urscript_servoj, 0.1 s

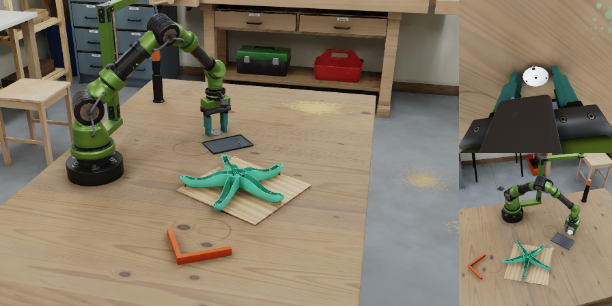R joints -33 45 29 93 -42 57 -77, 275 375 13, 0 0 -100, 70 71 0, 52. Camera 788 -1380 809, -23 87 -44, 97 25 -1
servoj([-0.5831, 0.7860, 0.4986, 1.6302, -0.7329, 0.9934, -1.3521])
rq_move(115)

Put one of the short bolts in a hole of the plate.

servoj([-0.5778, 0.7700, 0.5047, 1.6287, -0.7292, 1.0132, -1.3659])
